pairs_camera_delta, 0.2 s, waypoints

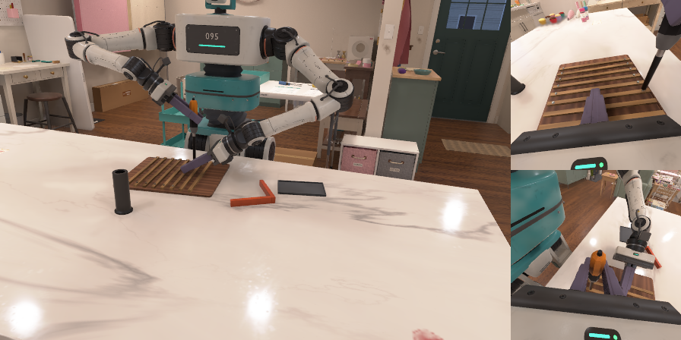R -196 -177 1309, 76 59 26, 3 37 -93, 27. L -229 -5 1256, -86 42 30, 14 -36 92, 0. Base. Camera 495, 4 -93 -37

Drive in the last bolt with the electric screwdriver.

R: position x=+0 y=+2 z=+1 grip=-27 | L: position x=+1 y=+2 z=+1 rotation rx=+0.1 ry=+0.2 rz=-0.4
